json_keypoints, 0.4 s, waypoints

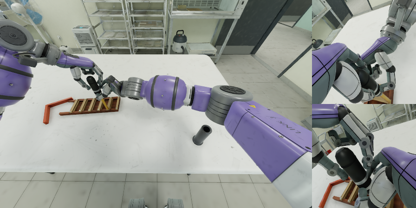R 527 271 902, -21 85 -48, 97 23 0, 14, tips 17 26 107, 17 66 108, 7 45 63, -10 43 56. L 532 262 953, -2 -6 -100, -65 76 -3, 31, tips 16 -20 125, 24 -67 125, 6 -66 126, -10 -43 56. Base. Head 0 50. Camera 183 0 1237, 64 0 -77, 0 -100 0
{"right": {"points": [551.8, 168.7, 958.8, 510.5, 267.3, 901.6, 543.7, 275.2, 901.5], "thumb": [17.0, 26.2, 106.8], "index": [17.3, 66.0, 107.8], "middle": [6.6, 44.7, 62.9], "ring": [-10.2, 43.4, 55.7]}, "left": {"points": [534.7, 269.1, 1072.8, 515.2, 281.3, 952.2, 548.7, 242.6, 953.8], "thumb": [15.7, -20.2, 124.7], "index": [23.9, -66.9, 124.9], "middle": [5.6, -65.9, 125.6], "ring": [-9.7, -42.9, 56.0]}, "base": [0.0, 0.0, 0.000], "head": [0.000, 0.873]}

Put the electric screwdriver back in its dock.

{"right": {"points": [550.6, 169.3, 960.4, 517.4, 269.3, 902.1, 536.8, 273.8, 902.1], "thumb": [17.0, 45.1, 97.9], "index": [21.9, 45.6, 95.3], "middle": [6.6, 44.6, 63.5], "ring": [-10.2, 42.8, 55.8]}, "left": {"points": [534.2, 269.2, 1073.0, 513.0, 283.9, 952.2, 551.0, 239.5, 954.3], "thumb": [15.4, -19.4, 124.3], "index": [23.9, -73.1, 125.8], "middle": [6.6, -73.2, 125.6], "ring": [-9.7, -39.9, 65.7]}, "base": [0.0, -0.8, 0.000]}
